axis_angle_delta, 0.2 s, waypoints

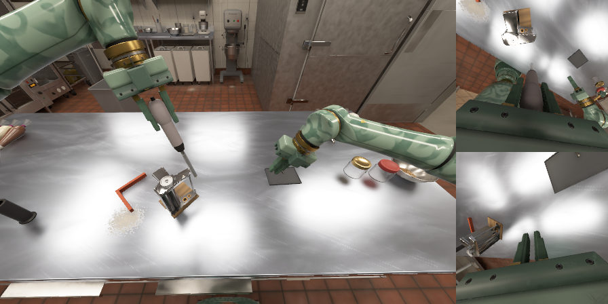R 490 -160 183, 5 41 -91, -14 -90 -42, 10. L 467 148 388, -18 -29 -94, 51 -85 16, 35. Base. Head 0 44. Camera 160 0 586, 72 0 -70, 0 -100 0

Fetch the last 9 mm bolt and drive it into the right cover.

right position: 0.9 -0.7 -0.8; rotation: -0.16 0.42 -0.89 9.5
left position: -0.9 1.7 0.2; rotation: 0.87 -0.49 0.00 4.0; gripper: 2.5
